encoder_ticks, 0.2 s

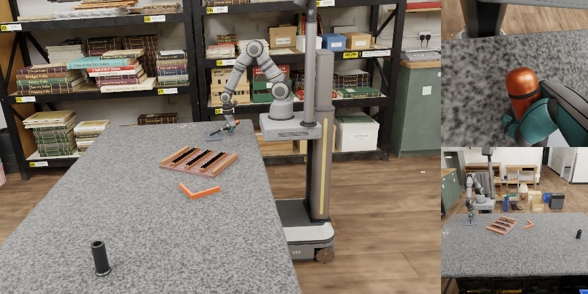R joints 17 25 5 128 -3 31 -128, 356 -88 20, 24 -50 -83, -43 71 -56, 0, tips 12 27 101, 17 34 102, 4 36 101. Torso joints 512. Base. Camera 358 2042 743, 3 -93 -36, -100 -1 -6
2238,2334,2108,3502,2016,2403,586,0,12,27,101,17,34,102,4,36,101,512,0,0,2048

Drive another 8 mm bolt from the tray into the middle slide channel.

2234,2343,2110,3484,2017,2410,591,0,14,37,98,14,20,94,4,36,101,512,0,0,2048
